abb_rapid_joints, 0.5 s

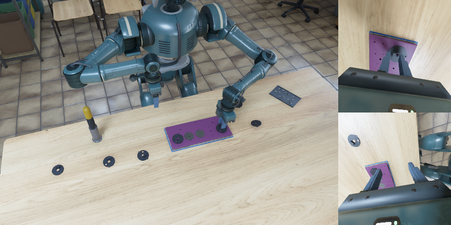R joints 90 53 -83 138 -85 94 -3, 300 -168 180, 1 1 -100, -100 5 -1, 72. L joints 67 37 -80 102 72 -89 -29, 441 135 47, -1 -2 -100, 100 -4 -1, 24. Torso joints 344. Base. Camera 1074 -352 1031, -61 20 -77, 31 95 1
T_ROB_R: MoveAbsJ [90.1,53.2,-83.1,137.8,-85.0,94.5,-2.6], vmax, fine, tool0;
T_ROB_R: g_MoveTo 72.4;
T_ROB_L: MoveAbsJ [67.0,36.8,-79.5,101.9,72.2,-89.4,-29.0], vmax, fine, tool0;
T_ROB_L: g_MoveTo 23.5;
Set_torso [344.0];
Set_base [0.0,0.0,0.0];

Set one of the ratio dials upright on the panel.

T_ROB_L: MoveAbsJ [69.8,45.9,-78.8,103.5,76.0,-89.4,-62.6], vmax, fine, tool0;
T_ROB_L: g_MoveTo 71.9;
Set_base [0.1,0.0,0.0];
